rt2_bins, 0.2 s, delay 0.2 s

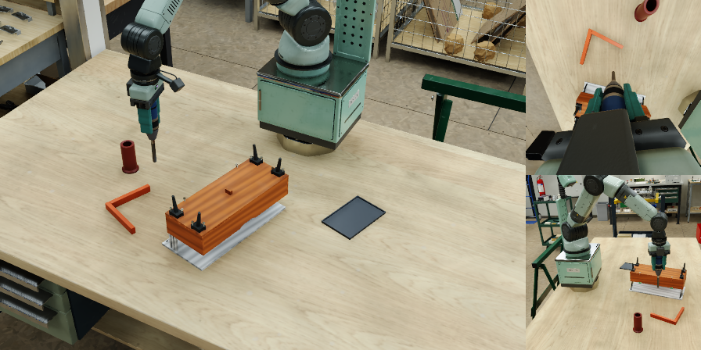R 471 -221 255, 1 -1 -100, -98 -22 -1, 37. Camera 1664 733 1239, -70 -38 -61, -47 88 0

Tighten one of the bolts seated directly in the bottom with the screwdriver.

0 133 136 129 127 128 157 181
